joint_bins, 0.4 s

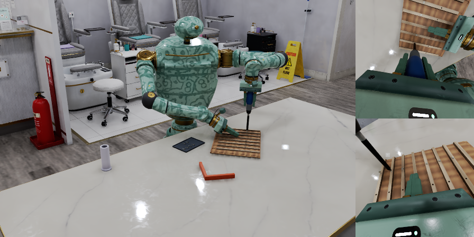R joints 74 4 -96 82 -155 24 29, 492 215 31, 29 83 -48, 94 -33 1, 0. L joints 110 66 -92 121 132 -113 73, 440 291 182, 1 -1 -100, -33 -94 0, 34. Torso joints 235. Base. Camera 2152 -286 816, -92 10 -38, 11 99 0

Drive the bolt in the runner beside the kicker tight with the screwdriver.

128 128 128 127 129 128 128 0 122 128 128 128 120 134 125 0 128 128 128 128
